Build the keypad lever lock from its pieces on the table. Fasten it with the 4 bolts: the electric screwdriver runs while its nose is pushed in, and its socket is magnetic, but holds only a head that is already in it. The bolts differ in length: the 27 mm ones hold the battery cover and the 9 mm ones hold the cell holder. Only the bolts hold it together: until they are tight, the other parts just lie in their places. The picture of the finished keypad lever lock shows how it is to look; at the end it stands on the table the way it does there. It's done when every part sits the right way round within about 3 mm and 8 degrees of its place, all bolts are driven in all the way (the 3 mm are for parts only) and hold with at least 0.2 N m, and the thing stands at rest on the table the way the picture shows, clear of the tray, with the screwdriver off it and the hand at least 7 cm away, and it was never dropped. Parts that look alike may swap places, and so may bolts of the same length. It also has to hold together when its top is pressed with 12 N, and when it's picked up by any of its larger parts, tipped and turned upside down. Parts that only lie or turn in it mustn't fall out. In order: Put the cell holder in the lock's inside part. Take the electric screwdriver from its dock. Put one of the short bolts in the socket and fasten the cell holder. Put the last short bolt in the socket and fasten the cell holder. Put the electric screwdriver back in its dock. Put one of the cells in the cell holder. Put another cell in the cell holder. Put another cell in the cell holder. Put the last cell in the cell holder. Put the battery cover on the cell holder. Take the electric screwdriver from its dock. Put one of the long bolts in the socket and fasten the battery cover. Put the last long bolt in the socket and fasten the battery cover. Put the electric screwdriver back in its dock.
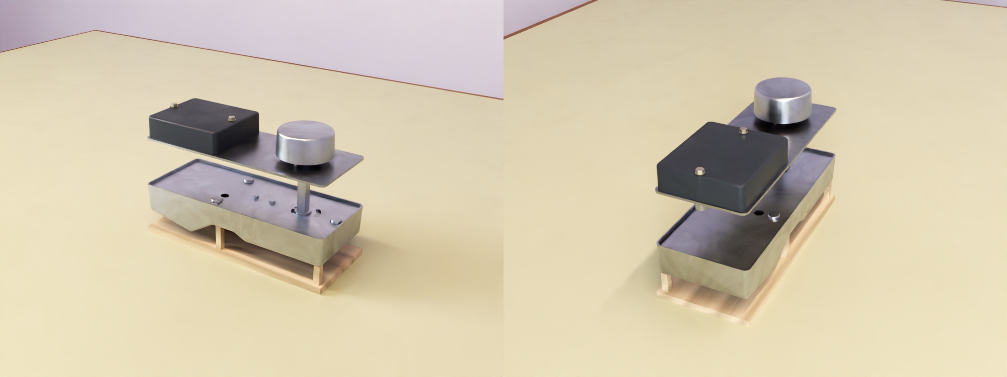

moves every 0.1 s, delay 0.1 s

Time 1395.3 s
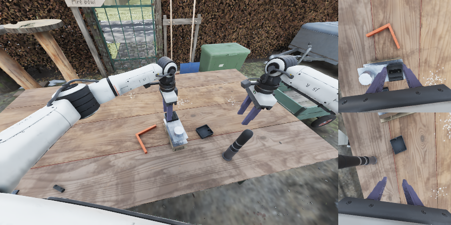C548 R592612344500600499510501600056e613548270 L498615355500600500471500596056e437554311 E509547

L483483498500506500510
L472485492500509500500
L463489486500513500500
L457496480500516500500
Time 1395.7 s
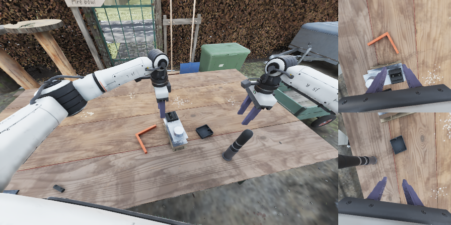C548 R592612344500600499510501600056e613548270 L484609350501600501488499599066e423552310 E509547

L456501476499518500500
L456502475499521500500
L457502474499522501500
L456503473499523501500
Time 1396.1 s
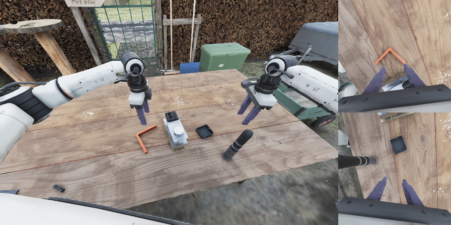C548 R592612344500600499510501600056e613548270 L467609341500600501515499599066e402552302 E509547

L455505473499525500500
L456507473499526500500
L457508473499526501500
L458509473499527501500
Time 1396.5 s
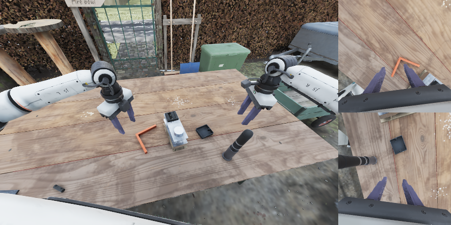C548 R592612344500600499510501600056e613548270 L445612327500600501557499582066e384551287 E509547

L459509474499527500500
L458508473499527500500
L457507472499527500500
L458509470499527500500
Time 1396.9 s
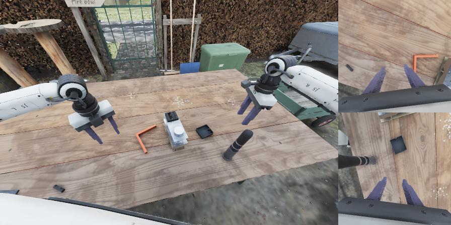C548 R592612344500600499510501600056e613548270 L429616316500600500583500556066e370545268 E509547

L460511470500527501500
L461511470500526501500
L460510470500525500500
L460509470499524500500
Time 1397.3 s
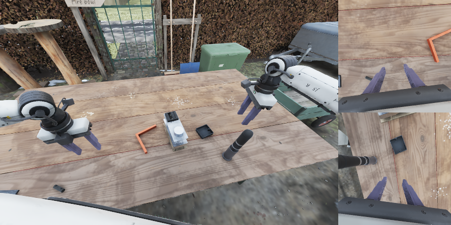C548 R592612344500600499510501600056e613548270 L408621300500600500599500515066e363535247 E509547

L461508469499523500500e498476456
L462509469500522500500
L463511469500520500500
L466514468500518500500
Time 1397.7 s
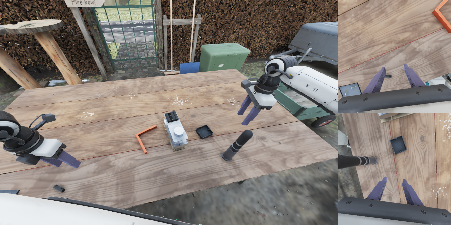C548 R592612344500600499510501600056e613548270 L391626286500600500598500482066e363525228 E509547

L471517470500515500500
L479518476500511501500
L487519483500508501500
L494517490
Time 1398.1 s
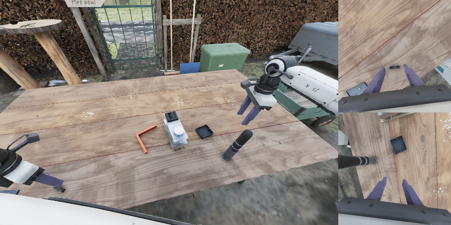C547 R592612344500600499510501600056e613548270 L383633277499600500595501468066e365519222 E509547

L498514496499502500500
L499509500
L500505501500500500500e499505500
hold
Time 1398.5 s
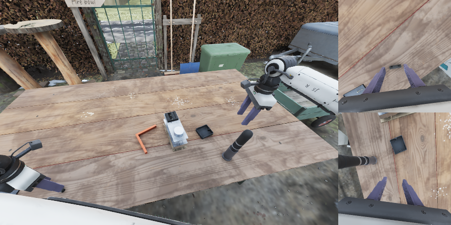C548 R592612344500600499510501600056e613548270 L383638276499600499594500466066e365521224 E509547

hold
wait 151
L500500500500500500468
L500502500
L500504499
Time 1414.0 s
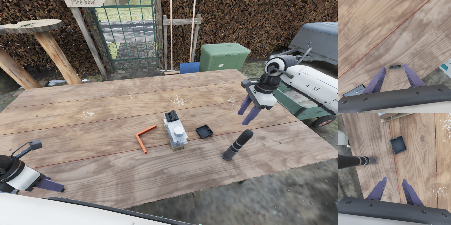C548 R592612344500600499510501600056e613547270 L383637276499600499594500466066e365521224 E509547

L501507500500499500500
L501510501
L500510501
L500508501
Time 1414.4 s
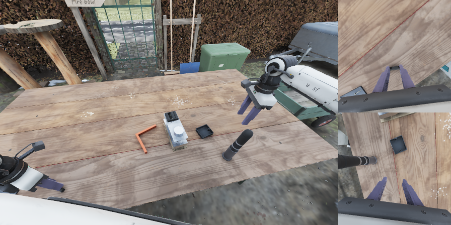C548 R592612344500600499510501600056e613547270 L383641276499600499594500467034e364522226 E509547

L501504500
hold
L500500500
hold
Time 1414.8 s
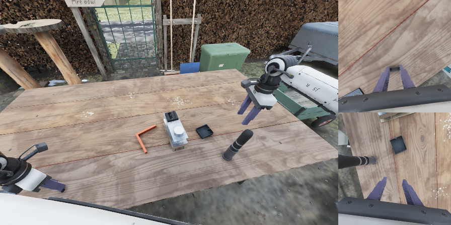C548 R592612344500600499510501600056e613547270 L383642276499600499594500467034e364523227 E509547

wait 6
L500501500
L501502500
L501502500
L501503500
L500503500
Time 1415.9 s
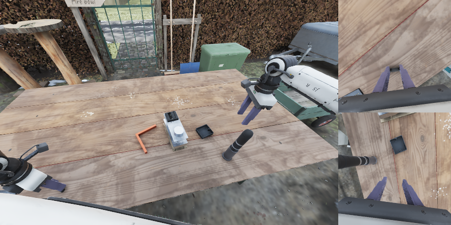C548 R592612344500600499510501600056e613547270 L384643276499600499594500467034e364523228 E509547

L500503500
L500504499
L500500500
hold
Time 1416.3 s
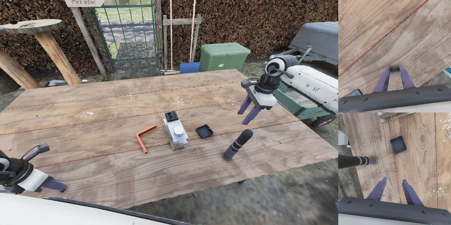C548 R592612344500600499510501600056e613548270 L384644276500600499594500467034e364524228 E509547

L500500500
hold
hold
hold
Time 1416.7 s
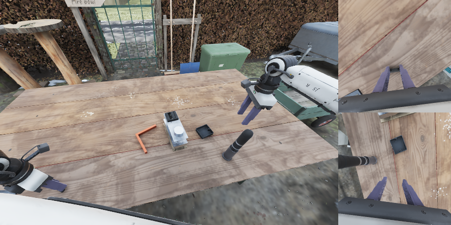C548 R592612344500600499510501600056e613547270 L384644276499600499594500467034e364524228 E509547

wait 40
L500501500
L500502499
L499502498
L499502496
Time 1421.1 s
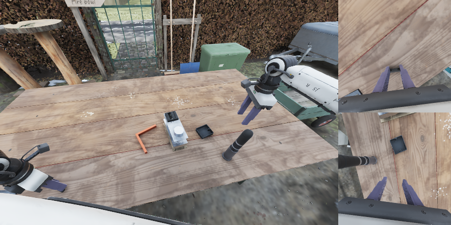C548 R592612344500600499510501600056e613547270 L384644276499600500594500467034e364523228 E509547

L498502494
L497502492
L497502490
L497501490
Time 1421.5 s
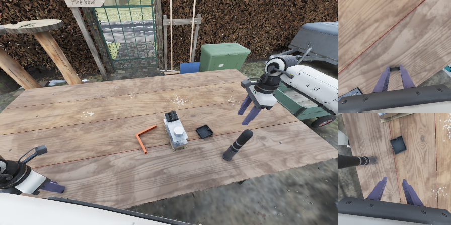C548 R592612344500600499510501600056e613548270 L383644273500600500594500467034e364522226 E509547

L497501490
L497502490
L497501491
L497501492
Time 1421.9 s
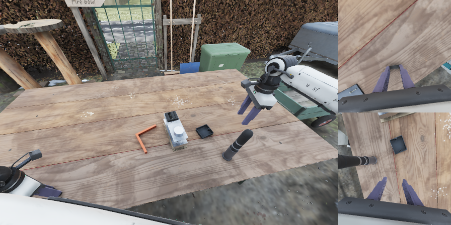C548 R592612344500600499510501600056e613547270 L381644269500600500594500467034e365520224 E509547

L498501494
L499502496
hold
hold
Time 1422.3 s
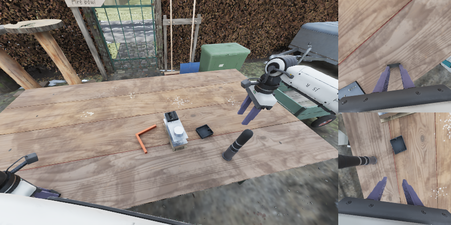C548 R592612344500600499510501600056e613547270 L381644267500600500594500467034e365519223 E509547

hold
hold
Le501484526
hold
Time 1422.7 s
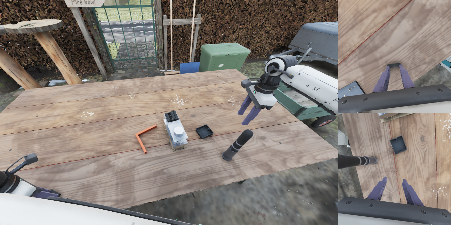C548 R592612344500600499510501600056e613547270 L381644267500600500594500467034e365516227 E509547

hold
hold
hold
hold
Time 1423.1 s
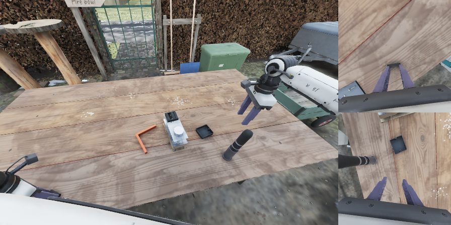C548 R592612344500600499510501600056e613548270 L381644267500600500594500467034e366515230 E509547

hold
hold
hold
hold
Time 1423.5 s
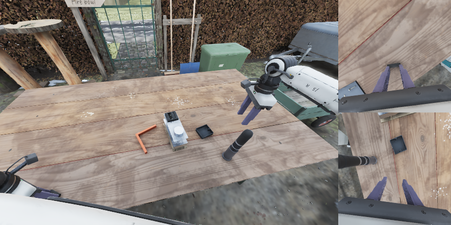C548 R592612344500600499510501600056e613548270 L381644267500600500594500467034e366515230 E509547

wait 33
L500501500
hold
L500498501500500500532
L501494503
L502492505
L502493505
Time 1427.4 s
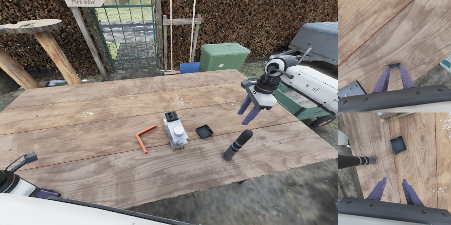C548 R592612344500600499510501600056e613548270 L381642268500600500594500467044e366514229 E509547

L501496503
L500498502
hold
L500500500
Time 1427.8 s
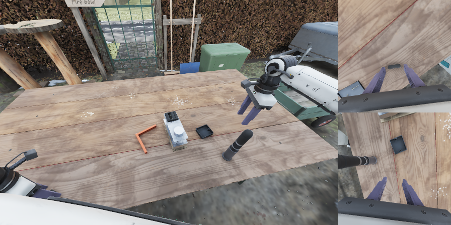C548 R592612344500600499510501600056e613548270 L381641269500600500594500467066e366513229 E509547

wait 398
L500500500500500500494
L500502500
L500504500501500500500
L500506500502500500504
L500508500502500499500
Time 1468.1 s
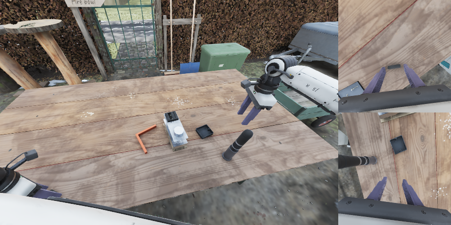C548 R592612344500600499510501600056e613548270 L381642269500600501594501467060e366514229 E509547

L500508501502500499500
L499507502
L500504501501500500500
hold
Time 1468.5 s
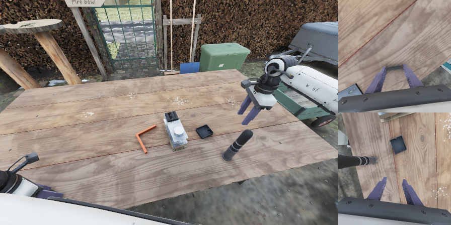C548 R592612344500600499510501600056e613548270 L381645270501600503594500467060e365516230 E509547

L500500500
hold
L500500500500500500485
hold
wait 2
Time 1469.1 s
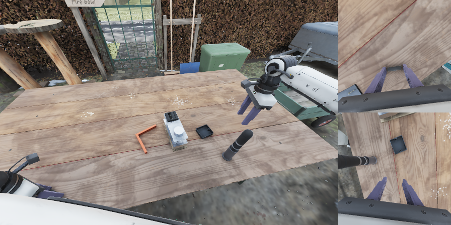C548 R592612344500600499510501600056e613548270 L381645270501600503594501467049e365516230 E509547

hold
hold
L500500500500500500494
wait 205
L500498500
L501494501
L501489502500499500500
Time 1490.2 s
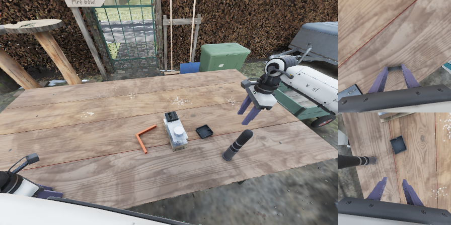C548 R592612344500600499510501600056e613548270 L382644270501600503594501467049e366515229 E509547

L501485504500498500500
L506480511500496499500
L512477518500494499500
L520479525499490500500
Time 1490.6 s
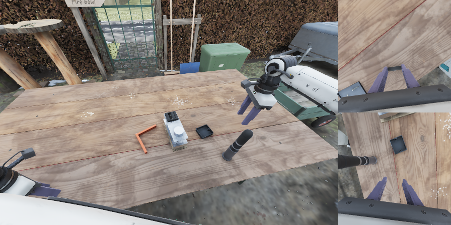C548 R592612344500600499510501600056e613548270 L384636275501600504596500473049e367512227 E509547

L528481530499487499500
L532484531500484499500
L535486530500482499500
L538488531500481499500
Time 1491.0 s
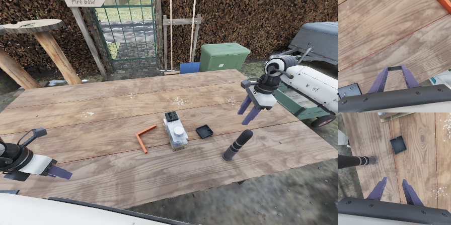C548 R592612344500600499510501600056e613548270 L396629286501600503600499493049e364519233 E509547

L540489531500480499500
L539489530500479499500
L538488529500477498500
L538487529500476498500
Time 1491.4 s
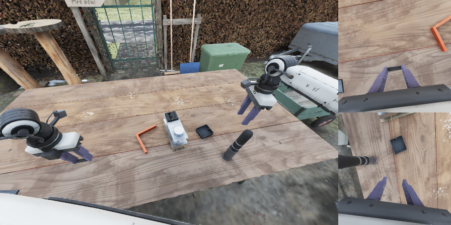C548 R592612344500600499510501600056e613548270 L414623300502600503597498525049e363535248 E509547

L539487529500476498500
L539488529501476499500
L538490528501475499500
L538491528501475499500e524524542
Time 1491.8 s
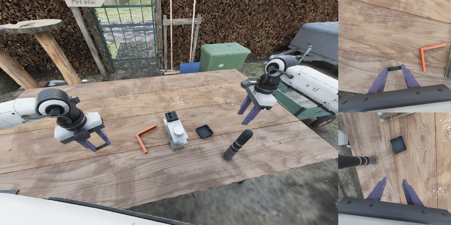C548 R592612344500600499510501600056e613548270 L433617315503600505578495563049e370550267 E509547

L538490527501475498500
L539491526501475498500
L539493526501475499500
L541493528501475499500
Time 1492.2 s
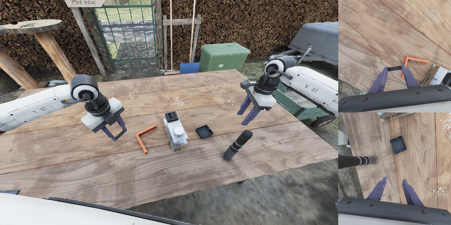C548 R592613344500600499510501600056e613548270 L449614326503600507552493585049e384559285 E509547

L542492529502476499500
L543492529502477499500
L543492528502478499500
L543493528502479499500e546498527
